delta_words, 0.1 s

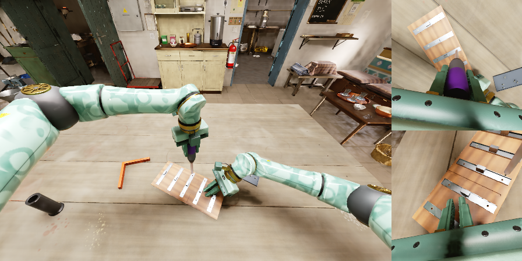R 49 558 224, -68 70 -21, -30 0 96, 10. L -17 389 306, 1 100 0, 91 0 41, 33. Base. Camera 1342, 0 68 73, 100 0 0

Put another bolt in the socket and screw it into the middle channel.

R down 5 tipaway 0 L right 1 down 4 near 1 close 10 B500500500
